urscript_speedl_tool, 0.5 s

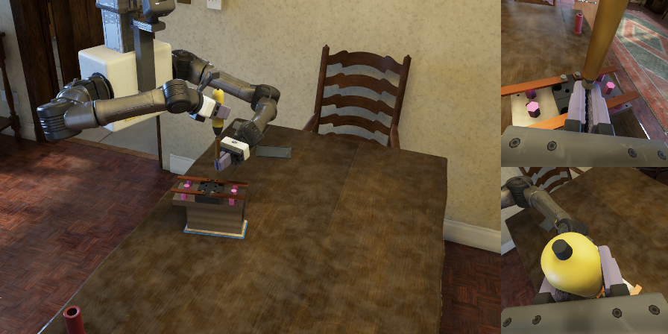R -66 641 1412, 68 47 57, 64 0 -76, 35. L -68 830 1414, -56 23 -80, -82 0 57, 5. Base. Camera 1046, 2 51 86, 100 -4 0

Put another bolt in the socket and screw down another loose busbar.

speedl(in_tool([0.000, 0.000, 0.000, 0.00, 0.00, 0.00]), a=5) # right
rq_move(200) # right
speedl(in_tool([0.013, -0.002, -0.001, 0.00, 0.00, 0.00]), a=5) # left
rq_move(255) # left
set_base([0.000, 0.000, 0.000])
